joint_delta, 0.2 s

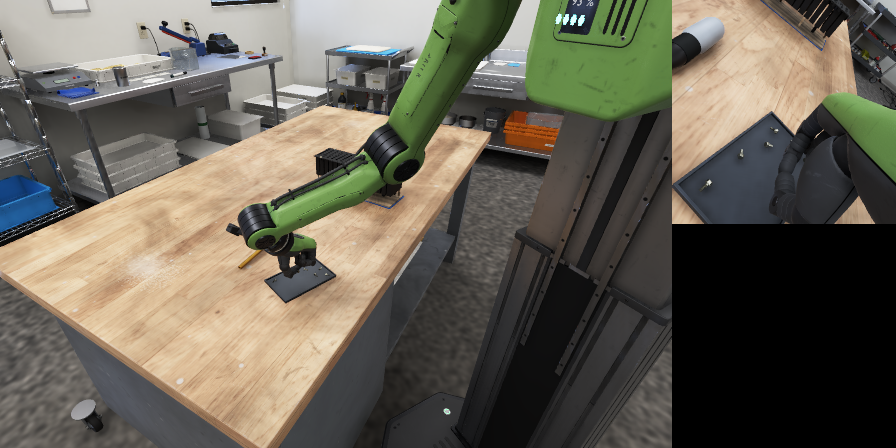R joints 6 21 65 -104 144, 298 -401 37, -3 1 -100, -89 -46 2, 0, tips 18 39 106, 20 51 108, 6 45 64, -10 42 57. Torso joints 873. Base. Camera 536 238 606, -40 -74 -54, -88 47 0

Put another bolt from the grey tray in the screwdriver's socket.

R482525525547429500t500503499i501496498m500499500r500500500
